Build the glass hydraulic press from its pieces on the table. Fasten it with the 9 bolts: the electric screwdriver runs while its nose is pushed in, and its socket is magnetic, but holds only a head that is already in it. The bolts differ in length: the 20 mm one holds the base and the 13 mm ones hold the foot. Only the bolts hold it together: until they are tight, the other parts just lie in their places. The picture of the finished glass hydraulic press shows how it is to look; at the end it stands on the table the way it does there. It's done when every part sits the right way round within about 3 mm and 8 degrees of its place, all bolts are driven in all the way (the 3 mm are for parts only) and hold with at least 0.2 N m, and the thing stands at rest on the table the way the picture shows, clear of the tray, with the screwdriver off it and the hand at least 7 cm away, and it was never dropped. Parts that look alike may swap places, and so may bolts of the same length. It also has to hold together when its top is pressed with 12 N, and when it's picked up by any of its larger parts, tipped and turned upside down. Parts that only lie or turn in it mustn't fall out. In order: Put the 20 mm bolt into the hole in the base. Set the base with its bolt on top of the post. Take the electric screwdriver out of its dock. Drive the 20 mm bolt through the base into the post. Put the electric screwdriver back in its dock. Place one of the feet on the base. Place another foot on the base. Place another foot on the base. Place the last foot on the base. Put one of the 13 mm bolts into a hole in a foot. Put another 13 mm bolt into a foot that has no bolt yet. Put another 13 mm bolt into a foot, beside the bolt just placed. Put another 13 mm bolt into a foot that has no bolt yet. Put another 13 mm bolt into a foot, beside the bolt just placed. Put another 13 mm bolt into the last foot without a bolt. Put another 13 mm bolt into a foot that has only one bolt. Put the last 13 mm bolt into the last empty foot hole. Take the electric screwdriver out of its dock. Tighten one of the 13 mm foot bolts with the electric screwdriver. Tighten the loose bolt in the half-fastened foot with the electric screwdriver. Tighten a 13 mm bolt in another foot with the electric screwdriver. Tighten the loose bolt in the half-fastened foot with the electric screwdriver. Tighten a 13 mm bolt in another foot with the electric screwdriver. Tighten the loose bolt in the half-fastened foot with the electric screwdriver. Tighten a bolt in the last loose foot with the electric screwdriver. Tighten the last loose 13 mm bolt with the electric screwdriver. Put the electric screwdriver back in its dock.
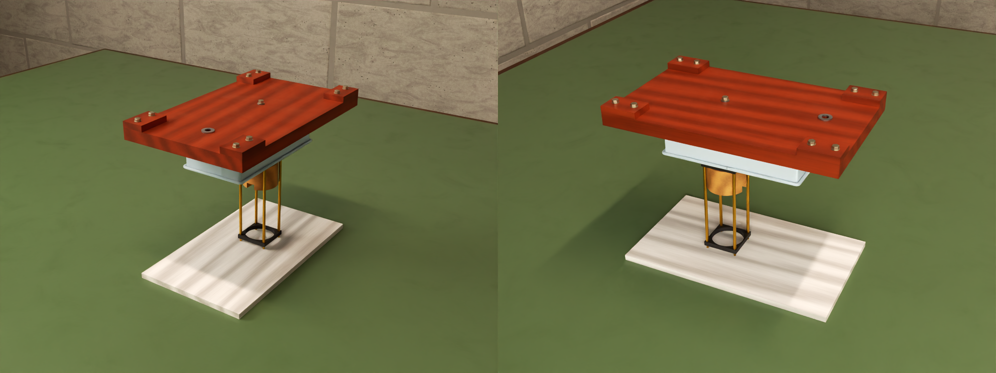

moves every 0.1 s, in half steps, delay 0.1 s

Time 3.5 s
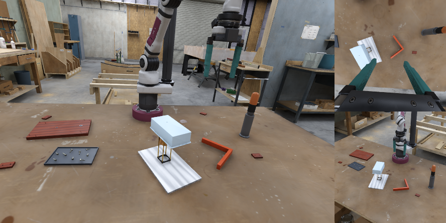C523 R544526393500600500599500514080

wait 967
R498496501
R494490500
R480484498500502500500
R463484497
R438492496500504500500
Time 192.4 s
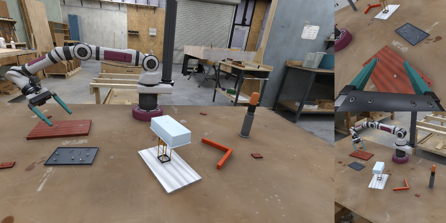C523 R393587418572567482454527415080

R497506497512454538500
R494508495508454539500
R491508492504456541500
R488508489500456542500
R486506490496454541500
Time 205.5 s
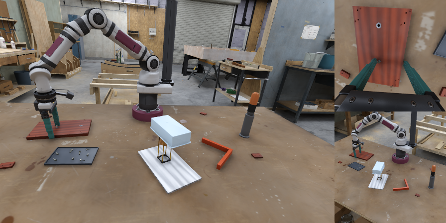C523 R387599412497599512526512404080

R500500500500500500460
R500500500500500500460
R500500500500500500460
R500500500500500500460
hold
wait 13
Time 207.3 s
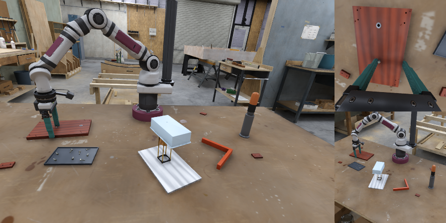C523 R387599412497599512526512404071

hold
hold
hold
hold
hold
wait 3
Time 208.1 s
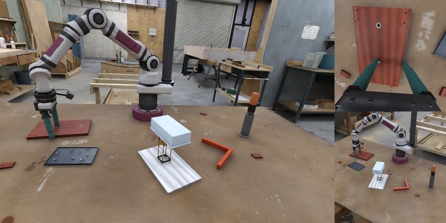C523 R387599412497599512526512404071

hold
hold
hold
hold
hold
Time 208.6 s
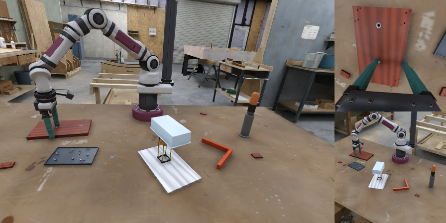C523 R387599412497599512526512404071

hold
hold
hold
hold
hold
hold
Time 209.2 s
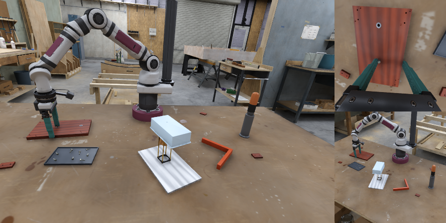C523 R387599412497599512526512404071

hold
hold
hold
hold
hold
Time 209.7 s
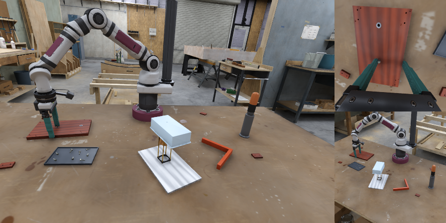C523 R387599412497599512526512404071

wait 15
R500498500
R500494500
R499486498
R501474498
R510460493502502499500
R521448487502504499500
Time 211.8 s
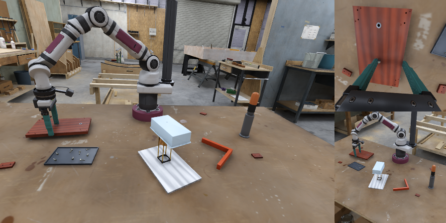C523 R387595412497599511526512404071

R535442479500506500500
R548438473499510498500
R561440467501514498500
R568442463501516498500
R574448461500518500500
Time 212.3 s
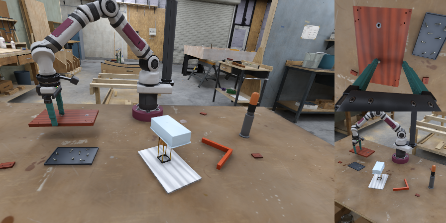C523 R399580405498599512517512402071

R574450463500520500500
R575454465501522498500
R576454462501524498500
R578456462499526498500
R578456462499526498500
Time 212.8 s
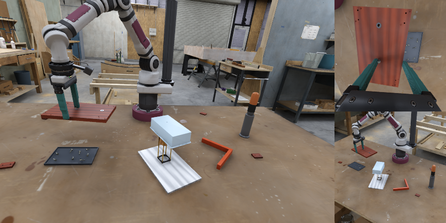C523 R419568396500599513498513401071

R581460463499528498500
R583462464499532498500
R586466466499534498500
R585468464499534498500
R588470465499534498500
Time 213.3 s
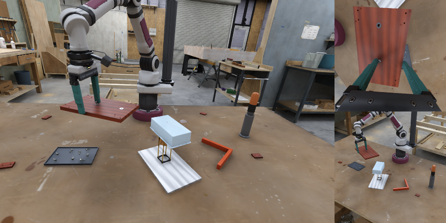C523 R440558386503599512470512405071

R588470467501536498500
R589474471501538498500
R592478472499538498500
R592484474499536498500
R595488475499536498500
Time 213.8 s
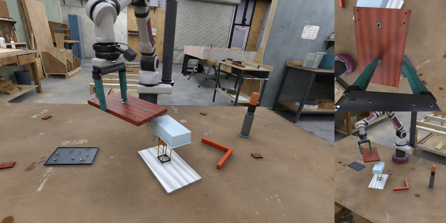C523 R463551378506599510441512420071

R597494477499536496500
R597498481499534496500
R593506484499530498500
R586516488499528498500
R568524490501522498500
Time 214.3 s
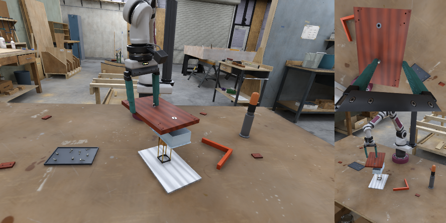C523 R488551373508599507420511442071

R544528493501514496500
R524526497499508498500
R512518498
R504508499
hold
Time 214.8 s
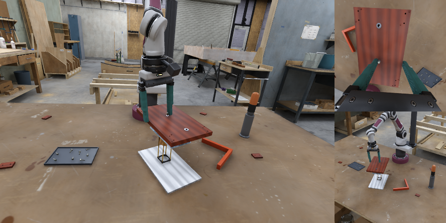C523 R496557372510599506414512450071

R500500500
hold
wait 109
R500500500499500498500
R499502498
R499504498497500497500
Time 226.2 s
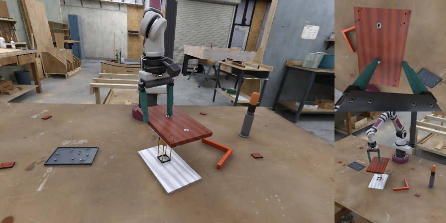C523 R496558372510599506414512450072

R499504498495498497500
R498502501
R500500500498500499500
hold
hold
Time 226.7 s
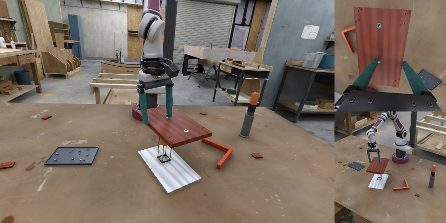C523 R496559372511599504415512449072

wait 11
R499500502
R499502502
R501502502
hold
R500500500
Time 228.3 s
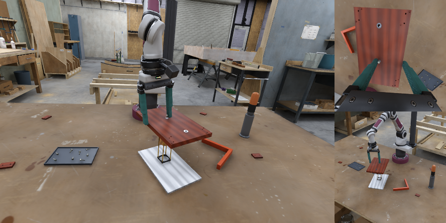C523 R496559372512599503415512449072

R500500500
R500502500
R500504500
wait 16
R500502500
R500500500500500500514
hold
hold
hold
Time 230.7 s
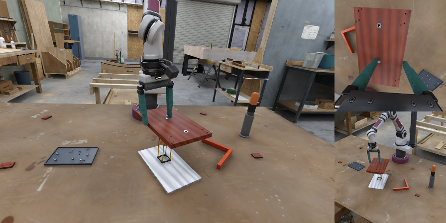C523 R496560372512599503415512449080

hold
hold
hold
hold
hold
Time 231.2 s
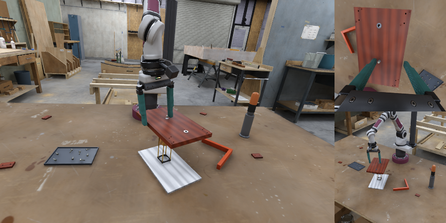C523 R496560372512599503415512449080

hold
hold
hold
hold
hold
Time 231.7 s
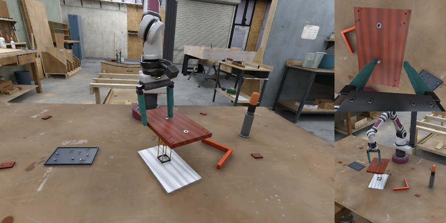C523 R496560372512599503415512449080

hold
hold
hold
hold
hold
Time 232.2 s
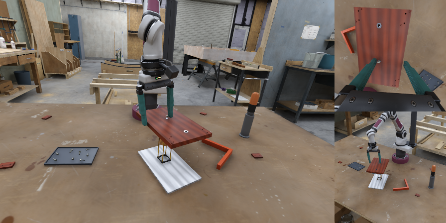C523 R496560372512599503415512449080

hold
hold
hold
hold
hold
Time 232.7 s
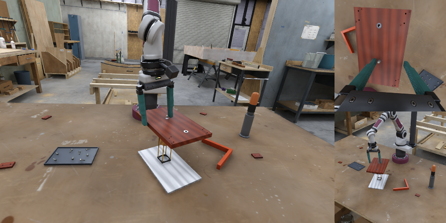C523 R496560372512599503415512449080

hold
hold
hold
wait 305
R500498500
R500492500
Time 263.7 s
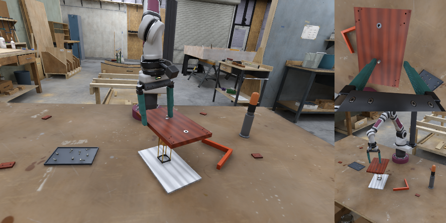C523 R496560372512599503415512449080

R504480499500496500500
R512466498500494500500
R533456498501486502500
R554450500501474502476
R574456503501464502500
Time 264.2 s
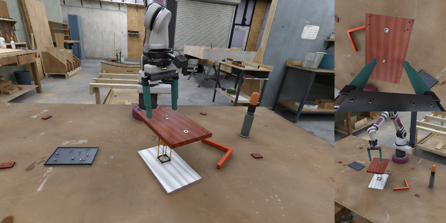C523 R501552372510599504419511443080

R588466507498458501500
R598474512498454501500
R602478519498450501500
R604482525500450500500
R602486527500452500500
